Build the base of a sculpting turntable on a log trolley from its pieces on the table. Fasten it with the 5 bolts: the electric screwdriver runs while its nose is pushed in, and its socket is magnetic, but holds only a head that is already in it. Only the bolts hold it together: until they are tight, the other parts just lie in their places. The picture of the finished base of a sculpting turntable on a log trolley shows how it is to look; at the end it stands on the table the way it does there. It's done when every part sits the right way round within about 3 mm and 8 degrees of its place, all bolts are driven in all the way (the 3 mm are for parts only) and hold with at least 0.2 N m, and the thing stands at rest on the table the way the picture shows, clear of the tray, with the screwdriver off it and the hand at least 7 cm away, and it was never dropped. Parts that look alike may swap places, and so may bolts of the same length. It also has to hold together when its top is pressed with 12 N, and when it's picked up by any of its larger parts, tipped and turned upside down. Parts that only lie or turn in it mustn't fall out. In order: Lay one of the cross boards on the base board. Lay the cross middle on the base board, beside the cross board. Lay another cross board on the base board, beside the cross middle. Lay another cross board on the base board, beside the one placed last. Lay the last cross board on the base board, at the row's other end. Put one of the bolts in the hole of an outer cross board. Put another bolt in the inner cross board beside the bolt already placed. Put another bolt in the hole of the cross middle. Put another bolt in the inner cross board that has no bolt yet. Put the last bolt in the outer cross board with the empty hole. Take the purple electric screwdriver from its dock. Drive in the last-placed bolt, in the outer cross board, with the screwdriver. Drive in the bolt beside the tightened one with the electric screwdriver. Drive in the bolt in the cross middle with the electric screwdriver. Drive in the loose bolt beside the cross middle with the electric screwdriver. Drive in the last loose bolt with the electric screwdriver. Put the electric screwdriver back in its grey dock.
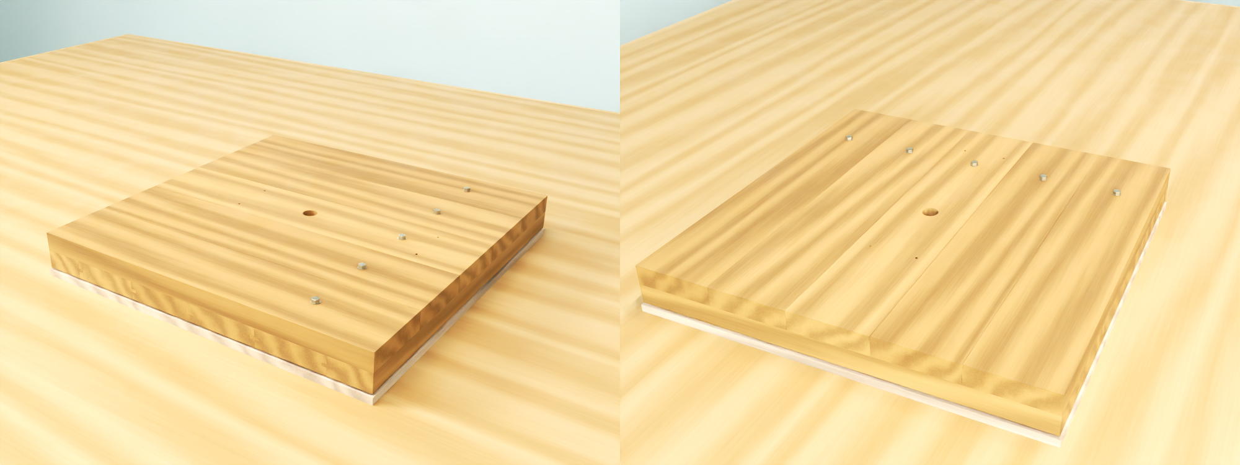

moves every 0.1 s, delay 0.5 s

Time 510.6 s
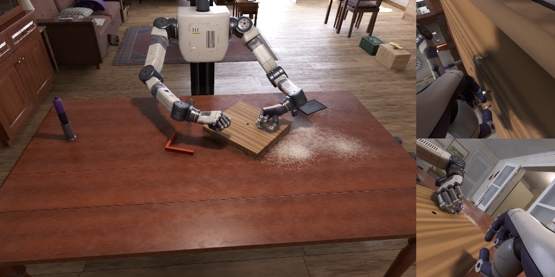C539 R520697509562578490577438486004t518533606i518561608m507544574r490540566l479539560e429669583 L565705518460547421584484448004t518467606i518439608m506456574r490459566l479461559e599687620

hold
hold
hold
hold
hold
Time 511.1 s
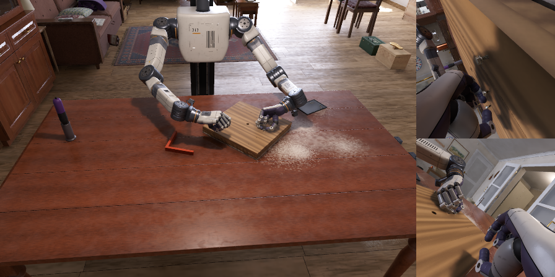C539 R520697509562578490577438486004t518533606i518561608m507544574r490540566l479539560e429669583 L565705518460547421584484448004t518467606i518439608m506456574r490459566l479461559e599687620

hold
hold
hold
hold
hold
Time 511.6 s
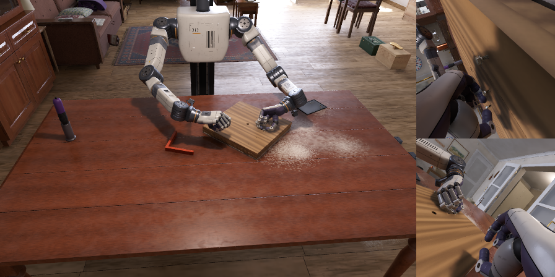C539 R520697509562578490577438486004t518533606i518561608m507544574r490540566l479539560e429669583 L565705518460547421584484448004t518467606i518439608m506456574r490459566l479461559e599687620

hold
hold
hold
hold
hold
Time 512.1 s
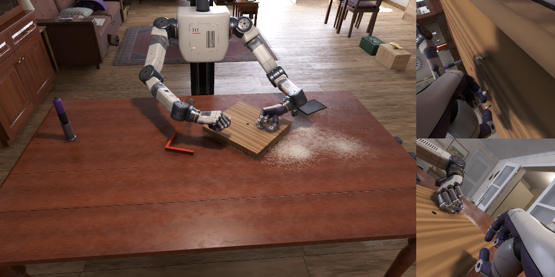C539 R520697509562578490577438486004t518533606i518561608m507544574r490540566l479539560e429669583 L565705518460547421584484448004t518467606i518439608m506456574r490459566l479461559e599687620

hold
hold
hold
hold
hold
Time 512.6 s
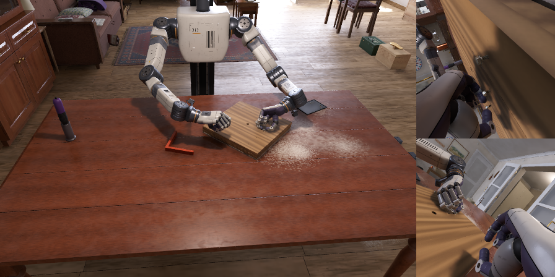C539 R520697509562578490577438486004t518533606i518561608m507544574r490540566l479539560e429669583 L565705518460547421584484448004t518467606i518439608m506456574r490459566l479461559e599687620

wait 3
R500498500
R500493500 L501497502
R500485500 L502492503
R499473501 L503484506
R499462502e488480494 L503476508
R498453501 L503469507
R499451501 L502467505
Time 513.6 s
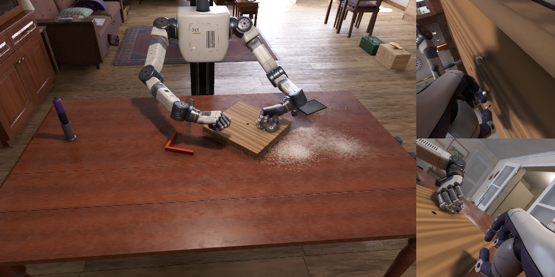C539 R520697509562578490577438486004t518533606i518561608m507544574r490540566l479539560e429669583 L565705518460547421584484448004t518467606i518439608m506456574r490459566l479461559e599687620

R499451501 L500473502
R501451500 L500482500
R500450500e496472493 L499491499
R499450500
R499451500
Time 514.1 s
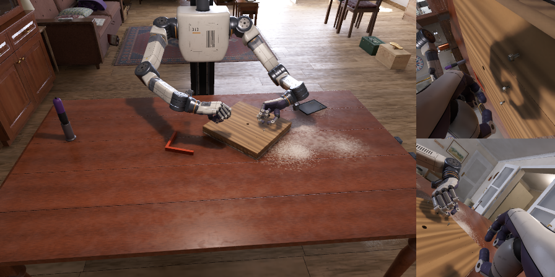C539 R520683509562578490577438486004t518533606i518561608m507544574r490540566l479539560e425662581 L566696520460547421584484448004t518467606i518439608m506456574r490459566l479461559e601685621

R500451499
R501452499e503471495
R500457499
R500468500
R500479500
